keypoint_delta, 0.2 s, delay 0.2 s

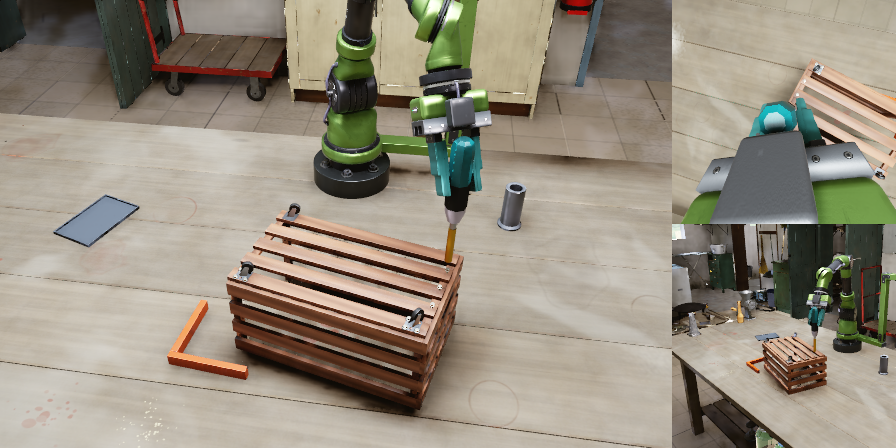R 162 495 730, 13 85 -50, -97 0 -25, 34. Camera 805, -1 61 79, 100 1 0

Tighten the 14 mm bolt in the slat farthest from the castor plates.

R499505500468499491534499508
